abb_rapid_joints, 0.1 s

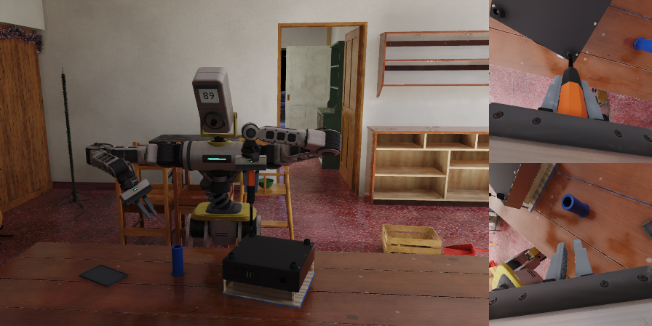R joints 115 88 -115 131 -66 60 1, 327 -214 202, 11 58 -80, 62 -67 -40, 13. L joints 114 48 -85 128 -63 98 84, 298 153 298, 0 1 -100, 2 -100 -1, 27. Torso joints 377. Base. Camera 1741 262 702, -97 -9 -21, -9 100 -1
T_ROB_R: MoveAbsJ [114.7,87.6,-115.2,131.4,-66.2,60.3,0.7], vmax, fine, tool0;
T_ROB_R: g_MoveTo 13.2;
T_ROB_L: MoveAbsJ [114.4,48.2,-85.1,128.1,-62.6,98.1,83.7], vmax, fine, tool0;
T_ROB_L: g_MoveTo 27.0;
Set_torso [376.5];
Set_base [0.0,0.0,0.0];

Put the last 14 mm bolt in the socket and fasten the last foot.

T_ROB_R: MoveAbsJ [118.7,86.0,-109.9,127.2,-69.5,78.3,15.5], vmax, fine, tool0;
T_ROB_L: MoveAbsJ [114.4,48.2,-85.0,128.1,-62.6,98.2,83.7], vmax, fine, tool0;
T_ROB_L: g_MoveTo 7.5;
Set_base [-0.2,0.0,0.0];
